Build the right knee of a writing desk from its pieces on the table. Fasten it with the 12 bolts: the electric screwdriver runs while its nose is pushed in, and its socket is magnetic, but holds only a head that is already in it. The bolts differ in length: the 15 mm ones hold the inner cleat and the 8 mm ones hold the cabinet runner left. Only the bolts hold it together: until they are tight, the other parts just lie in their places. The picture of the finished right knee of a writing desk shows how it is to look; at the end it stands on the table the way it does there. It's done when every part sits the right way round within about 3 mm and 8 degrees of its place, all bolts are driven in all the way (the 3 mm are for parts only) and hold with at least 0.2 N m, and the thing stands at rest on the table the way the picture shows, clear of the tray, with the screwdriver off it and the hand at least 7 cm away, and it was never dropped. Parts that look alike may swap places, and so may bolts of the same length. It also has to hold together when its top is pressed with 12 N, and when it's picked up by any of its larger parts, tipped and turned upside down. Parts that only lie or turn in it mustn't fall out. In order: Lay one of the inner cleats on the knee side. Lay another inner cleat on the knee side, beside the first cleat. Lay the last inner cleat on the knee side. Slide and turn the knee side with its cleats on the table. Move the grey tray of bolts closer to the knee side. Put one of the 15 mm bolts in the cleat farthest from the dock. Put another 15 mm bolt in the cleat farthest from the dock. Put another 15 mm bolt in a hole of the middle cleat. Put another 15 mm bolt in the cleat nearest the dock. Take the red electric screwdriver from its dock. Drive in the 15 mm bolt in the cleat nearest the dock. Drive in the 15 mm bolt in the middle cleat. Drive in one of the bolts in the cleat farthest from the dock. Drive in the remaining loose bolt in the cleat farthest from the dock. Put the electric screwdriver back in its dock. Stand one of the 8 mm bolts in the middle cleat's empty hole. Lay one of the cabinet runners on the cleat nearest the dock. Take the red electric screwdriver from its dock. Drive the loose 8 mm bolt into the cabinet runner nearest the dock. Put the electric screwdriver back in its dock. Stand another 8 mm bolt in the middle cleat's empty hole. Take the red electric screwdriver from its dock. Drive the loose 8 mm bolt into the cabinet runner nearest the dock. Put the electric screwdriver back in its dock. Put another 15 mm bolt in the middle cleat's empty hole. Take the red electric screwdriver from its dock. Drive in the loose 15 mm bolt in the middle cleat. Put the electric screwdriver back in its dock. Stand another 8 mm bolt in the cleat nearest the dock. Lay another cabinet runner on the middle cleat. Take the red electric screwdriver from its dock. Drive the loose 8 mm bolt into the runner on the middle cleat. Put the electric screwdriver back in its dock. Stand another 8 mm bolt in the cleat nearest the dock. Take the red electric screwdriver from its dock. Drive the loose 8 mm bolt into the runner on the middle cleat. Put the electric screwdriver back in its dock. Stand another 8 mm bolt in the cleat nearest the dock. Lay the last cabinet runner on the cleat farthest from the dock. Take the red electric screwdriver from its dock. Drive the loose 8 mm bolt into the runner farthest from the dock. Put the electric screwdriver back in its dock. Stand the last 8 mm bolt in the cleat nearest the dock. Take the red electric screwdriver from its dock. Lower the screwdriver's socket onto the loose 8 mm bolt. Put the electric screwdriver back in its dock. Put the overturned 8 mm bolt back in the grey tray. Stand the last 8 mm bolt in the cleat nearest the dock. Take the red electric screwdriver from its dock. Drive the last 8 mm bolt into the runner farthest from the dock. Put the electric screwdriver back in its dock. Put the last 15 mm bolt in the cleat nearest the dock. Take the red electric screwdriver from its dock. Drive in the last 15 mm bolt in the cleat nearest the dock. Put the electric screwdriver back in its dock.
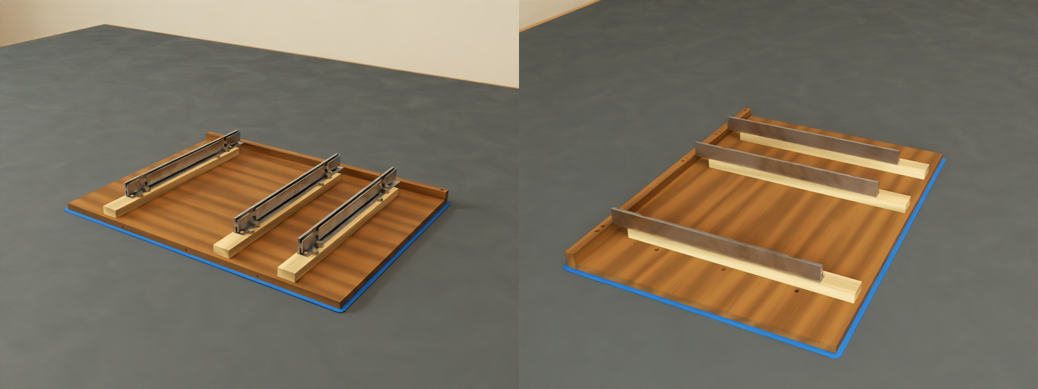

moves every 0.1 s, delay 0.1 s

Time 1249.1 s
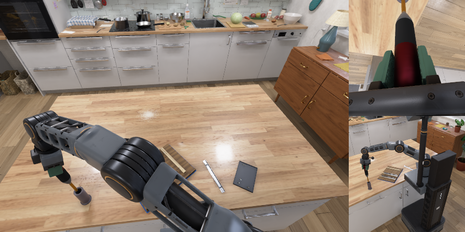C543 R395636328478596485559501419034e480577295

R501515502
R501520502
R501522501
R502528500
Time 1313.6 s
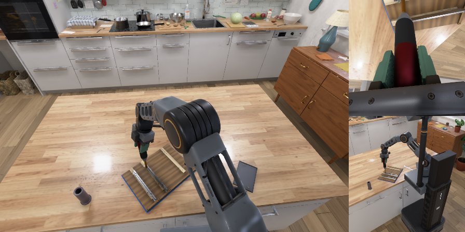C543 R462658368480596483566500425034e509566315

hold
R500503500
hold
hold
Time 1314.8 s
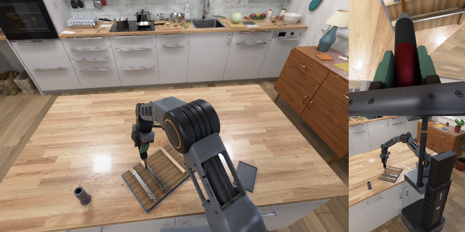C543 R462659368480596483566500425034e509566315

hold
hold
R500504500
hold
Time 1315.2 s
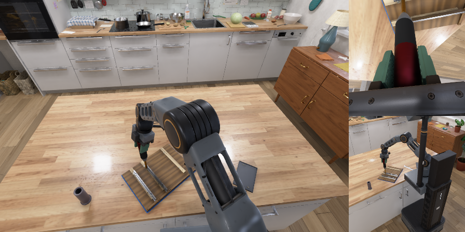C543 R462659368480596483566500425034e509567315

hold
hold
hold
R500502500
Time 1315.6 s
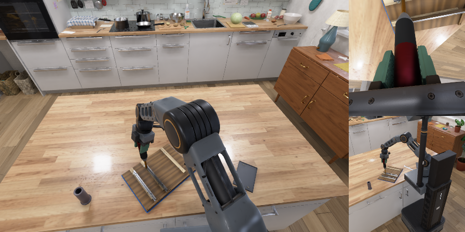C543 R462659368480596483566500425034e509567315

R500500500
R500499500
R500499500
hold
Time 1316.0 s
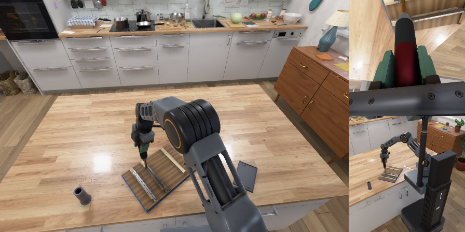C543 R462658368480596483566500425034e509566315

R500500500
hold
hold
hold
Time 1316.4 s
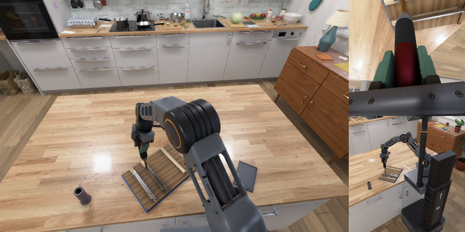C543 R462658368480596483566500425034e509566315

hold
hold
hold
R500499500
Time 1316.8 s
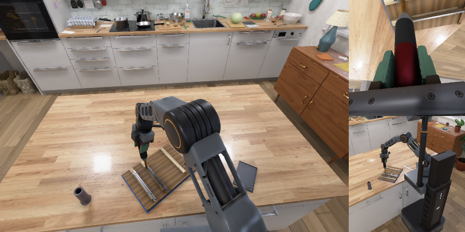C543 R462658368480596483566500425034e509566315

R500498500
R500496499
R500495499
R501493500
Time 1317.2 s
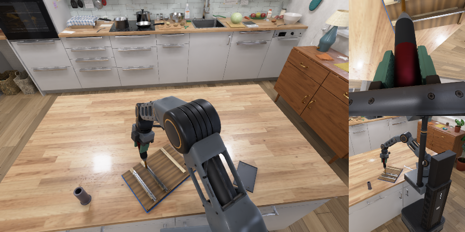C543 R462658367480597483566500425034e509566314

hold
R500497501
hold
hold
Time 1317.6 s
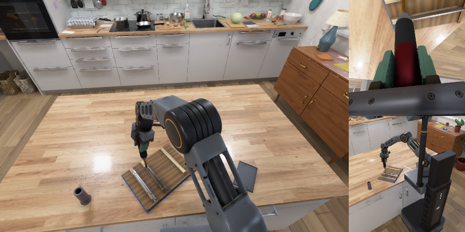C543 R462657368480596483566500425034e509565314

hold
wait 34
R501497500
R500490499
R497484497
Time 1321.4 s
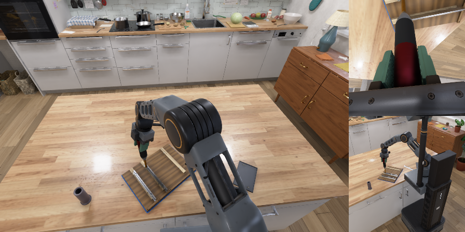C543 R462656368480596483566500425034e509565314

R486483492
R475483487
R467484482500501500500
R464484478500502500500
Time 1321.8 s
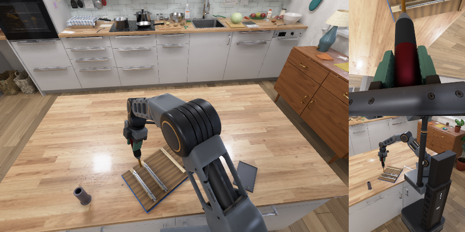C543 R454649364480596483565500424034e508563310

R461485477
R459485476500502501500
R459486475
R461485475500502500500
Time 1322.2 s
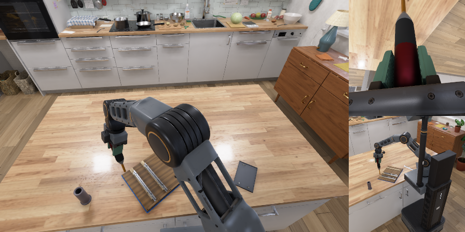C543 R437643353479596483563500423034e502563305

R461485476500502500500
R460485477500502500500
R461485477500502501500
R461486476500502501500
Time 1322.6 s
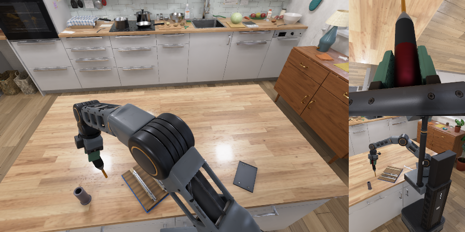C543 R419637343480597484561500421034e494565300

R460487476
R460489477500501500500
R464494479
R471500481500501501500
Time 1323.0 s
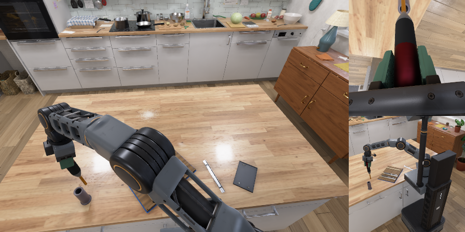C543 R402632332479597484559500420034e485571297

R483507489
R494510497
R500506501
hold
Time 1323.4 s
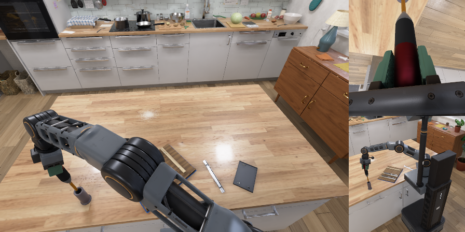C543 R395636328478596484559500419034e480577296

hold
hold
R501499500
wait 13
R500500500
R501506500
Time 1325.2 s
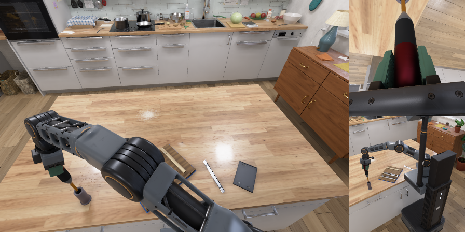C543 R396636328478596485559500419034e480577296

R501513500
R501519500
R501523500
R502527500
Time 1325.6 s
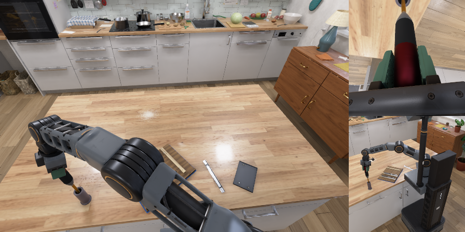C543 R396642328478596485559500419034e480579296

R503529500
R502525500
R500518501
R500513501
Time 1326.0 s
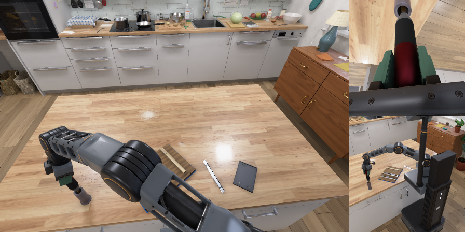C543 R396654328478596485559500419034e478582297

R501510501
R500509500
R500508500
hold
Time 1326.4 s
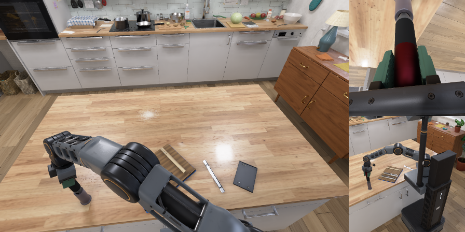C543 R396660329478596485559500419034e477584298

hold
R501498500
hold
hold
R501499500
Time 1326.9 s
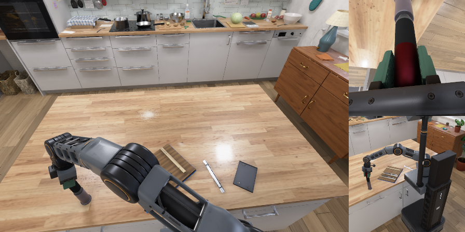C543 R396661329478596484559500419034e477585298

R501500500
hold
R501500500
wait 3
R501500500501500499522
R501501500
R501501500
hold
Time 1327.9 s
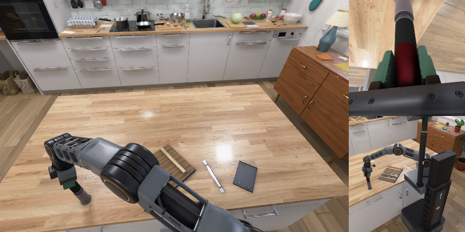C543 R396661329478596485559501419038e477585298

hold
hold
hold
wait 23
R500497500
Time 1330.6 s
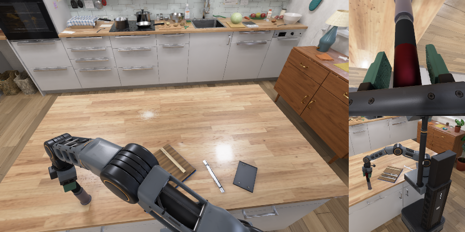C543 R396661329479597485559501419056e477585298

R500488501
R499479501
R499471500
R501467499500500500460
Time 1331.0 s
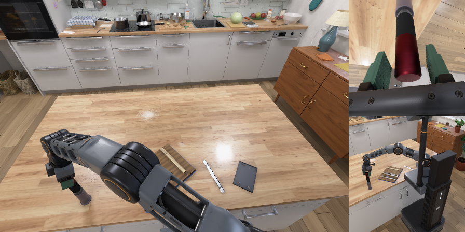C543 R396656329479597485559501419056e477583297

R507465499500500500460
R517470500500499500460
R533482502500498499500
R546492504500498499500
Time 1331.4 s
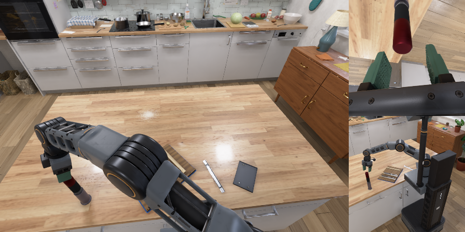C543 R401641329478597485560501420052e482575296

R552497505501498499467
R553498506501497498500
R553497506501497498500
R554496507501497498500
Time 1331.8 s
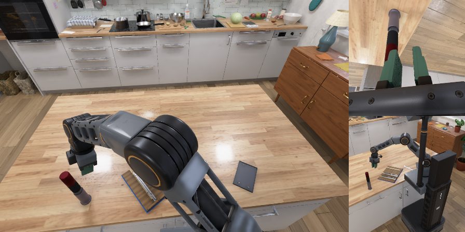C543 R423640331480597486562501422016e495560294

R555496506501497498500
R554497506502497498500
R552497506502496498500
R552498505501496498500
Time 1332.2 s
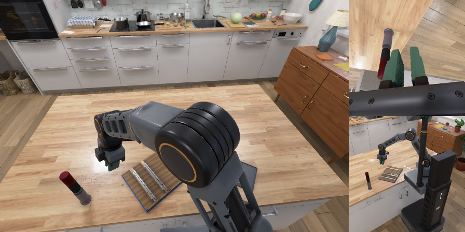C543 R443638333482598487565502424014e508550290

R552499504501496498500
R553500504502496498500
R552502503502496498500
R551504504502496497500
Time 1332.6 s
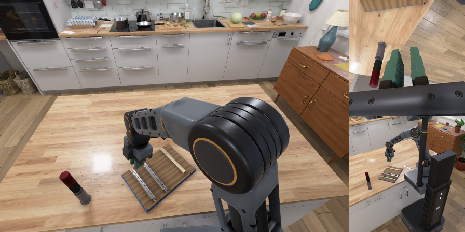C543 R469638335485598489570503429014e520544286

R549507506502496497500
R549510507502496498500
R549512506501496498500
R551513504502496498500
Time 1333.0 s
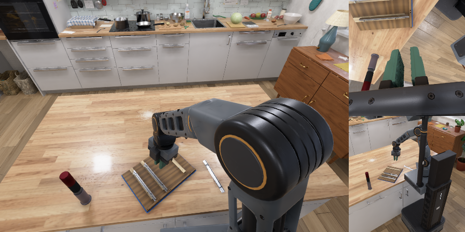C543 R490641337488599491574503433014e528542283

R551514504502496498500
R551516503502496497500
R550519503502496497500
R550521503502496498500
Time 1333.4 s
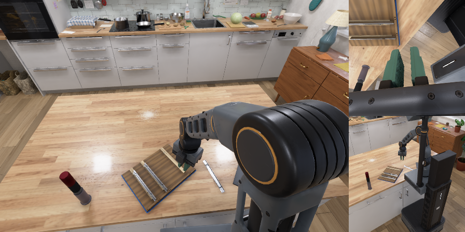C543 R512648338491599493578502438014e533541282

R549523502502496498500
R547525502502496498500
R546526503502496497500
R545527505502496497500
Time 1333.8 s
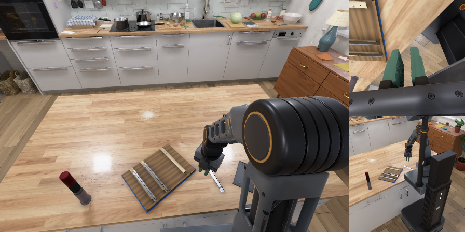C543 R533658339493600495582502442014e538542287

R545527507502496498500
R545528508502497498500
R544529507501497498500
R544530506501497498500
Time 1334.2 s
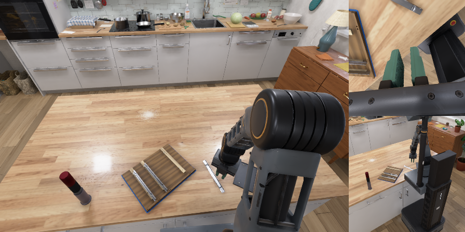C543 R552670342496600497585502447014e545547298

R543527505502497498500
R544526503502497498500
R544525503501497498500
R544525504501498498500
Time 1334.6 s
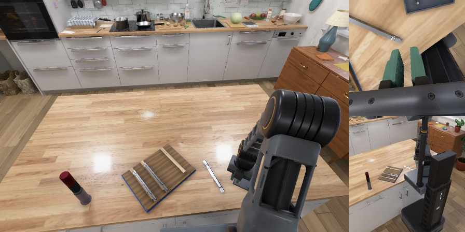C543 R571681343498600499587501451014e556555308

R543524503501498499500
R539522502501498499500
R529516502
R519511503
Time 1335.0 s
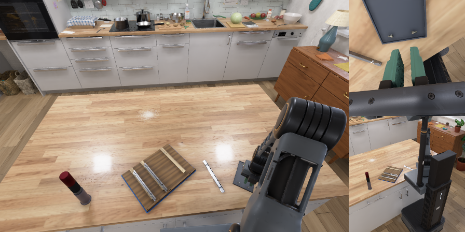C543 R587691344499600500588501453014e568564313

R509505502
hold
R500500500
hold
hold
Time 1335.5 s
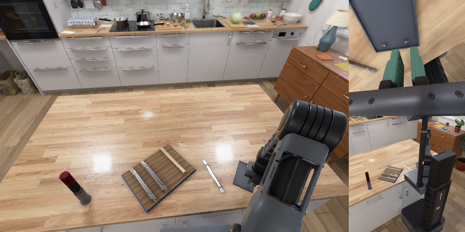C543 R591693345499600500588501453014e572566314

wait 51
R501502501
R501507503
R502514505
R503520505
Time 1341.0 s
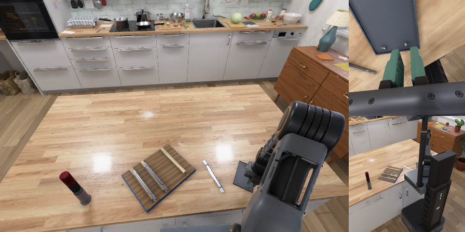C543 R591695345499600500588501453014e572568315

R503522504
R503519503501500499500
R501514502
R500509501
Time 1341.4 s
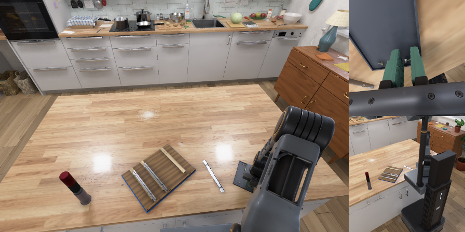C543 R593704347500600500588500453014e575575319

R499506501
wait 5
R500500500500500500497
R500500500500500500508
hold
